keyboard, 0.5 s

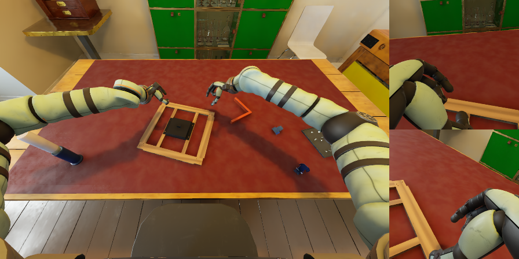R 73 430 456, -45 88 -15, -33 -1 94, 31, tips 13 8 105, 13 67 105, 5 36 62. L -118 398 429, 61 77 19, 33 -3 -94, 20, tips 14 -16 90, 14 -62 91, 5 -37 62. Base. Head 0 46. Camera 544, 0 84 55, 100 0 0

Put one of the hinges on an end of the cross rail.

R> d109 f5 s35 i6 q2 l7 x23 thumb 0 11 -2 index 1 -16 -3 middle 0 0 -3
